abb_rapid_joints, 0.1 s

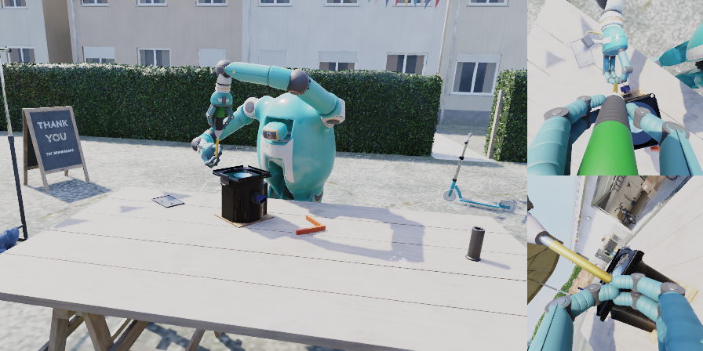R joints 19 56 -25 116 126 -31 76, 418 -100 232, 33 94 -10, 51 -27 -82, 0, tips 0 -4 128, 12 5 130, -12 4 129. L joints 116 31 -76 77 117 -86 43, 430 -78 382, -4 -19 -98, -88 48 -5, 26, tips 0 22 144, 12 -21 146, -12 -22 146. Torso joints 488. Base. Camera 1514 1061 587, -75 -61 -26, -64 77 3
T_ROB_R: MoveAbsJ [19.2,56.1,-25.0,115.9,125.6,-31.5,75.8], vmax, fine, tool0;
T_ROB_R: g_MoveTo 0.0;
T_ROB_R: Set_thumb [0.0,-3.9,127.9];
T_ROB_R: Set_index [11.5,4.7,129.8];
T_ROB_R: Set_middle [-11.5,4.0,129.5];
T_ROB_L: MoveAbsJ [116.3,30.9,-76.3,76.5,117.4,-86.2,42.9], vmax, fine, tool0;
T_ROB_L: g_MoveTo 26.1;
T_ROB_L: Set_thumb [0.0,21.7,144.4];
T_ROB_L: Set_index [11.5,-20.7,145.8];
T_ROB_L: Set_middle [-11.5,-22.2,145.7];
Set_torso [488.3];
Set_base [0.0,0.0,0.0];

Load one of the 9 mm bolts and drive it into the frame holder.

T_ROB_R: MoveAbsJ [21.5,59.1,-27.0,117.0,123.7,-30.2,79.1], vmax, fine, tool0;
T_ROB_R: g_MoveTo 0.4;
T_ROB_R: Set_thumb [0.0,-2.4,127.4];
T_ROB_R: Set_index [11.5,2.6,128.8];
T_ROB_R: Set_middle [-11.5,2.5,129.0];
T_ROB_L: MoveAbsJ [116.5,31.1,-76.3,76.4,117.9,-86.1,42.7], vmax, fine, tool0;
T_ROB_L: g_MoveTo 11.3;
T_ROB_L: Set_thumb [0.0,2.6,137.2];
T_ROB_L: Set_index [11.5,-6.8,141.0];
T_ROB_L: Set_middle [-11.5,-5.9,140.4];
Set_base [-0.1,0.1,0.0];
